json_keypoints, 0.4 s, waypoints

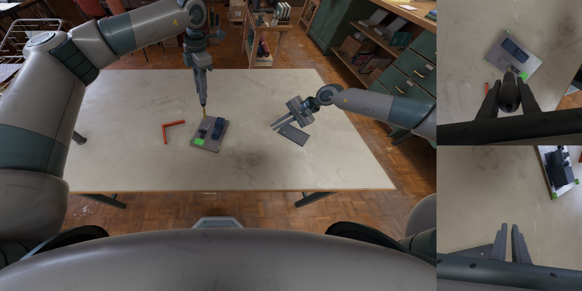R 612 -293 77, 17 46 -87, 75 51 41, 10. L 644 63 258, 0 0 -100, -88 -48 1, 34. Base. Head -1 56. Camera 127 -2 645, 55 0 -84, -1 -100 0
{"right": {"points": [592.2, -348.6, 181.9, 600.7, -300.9, 71.1, 623.6, -285.4, 83.7]}, "left": {"points": [644.2, 63.6, 378.3, 619.9, 50.2, 258.4, 667.6, 76.0, 258.1]}, "base": [0.0, 0.0, 0.000], "head": [-0.009, 0.986]}

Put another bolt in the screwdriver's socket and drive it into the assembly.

{"right": {"points": [600.5, -359.7, 191.2, 611.9, -341.2, 72.0, 631.7, -315.3, 82.8]}, "left": {"points": [648.1, 75.1, 320.3, 628.3, 62.5, 200.5, 667.3, 83.6, 200.0]}, "base": [-0.2, -0.9, 0.000], "head": [-0.011, 0.986]}
